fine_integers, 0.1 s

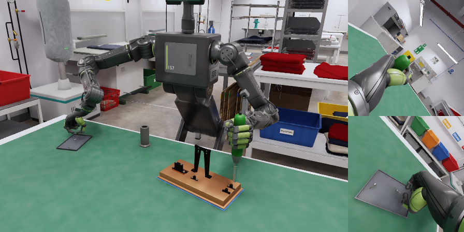R 446 -358 25, 0 0 -100, 23 -97 0, 3, tips 17 34 107, 18 60 108, 6 44 74, -10 40 66, -22 39 60. L 569 366 242, 85 -52 6, -51 -85 -12, 0, tips 35 -63 103, 20 -36 70, 5 -35 70, -9 -31 65, -21 -30 63. Base. Camera 1270 567 562, -83 -42 -36, -46 89 1
44631,-35762,2456,31209,3586,-20,293,1747,3409,10672,1847,6030,10771,597,4372,7381,-994,3998,6610,-2159,3875,5959,56939,36588,24193,18499,-6500,20435,0,3545,-6312,10285,1974,-3593,6987,538,-3452,6969,-901,-3074,6511,-2147,-2956,6325,0,0,0

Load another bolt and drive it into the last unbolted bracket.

45182,-35509,1760,31251,3590,81,298,1749,3374,10689,1843,6040,10766,593,4384,7366,-997,3998,6593,-2145,3870,5956,56941,36570,24242,18570,-6523,20375,0,3426,-6551,10121,2047,-4397,5495,534,-4553,5870,-1030,-4368,5405,-2096,-3939,4815,5,-7,-1
